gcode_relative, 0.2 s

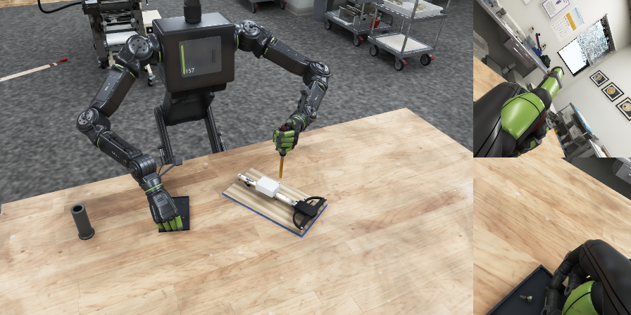R 599 -251 -2, 10 22 -97, 99 6 11, 0, tips 18 40 104, 19 54 106, 7 44 67, -10 40 60, -21 40 54. L 588 46 272, 0 -100 9, -100 0 -8, 0, tips 66 -95 79, 22 -41 78, 5 -35 71, -11 -34 70, -29 -48 77. Base. Camera 1402 -387 907, -73 30 -62, 38 93 1

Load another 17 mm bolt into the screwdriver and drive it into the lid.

T1 G91 G1 X0.0 Y0.0 Z2.3
T1 M100 (index) -0.4 -1.4 0.3
T1 M100 (middle) 0.0 0.1 -1.9
T1 M100 (ring) 0.0 0.5 -1.3
T1 M100 (little) -0.5 -0.2 -1.6
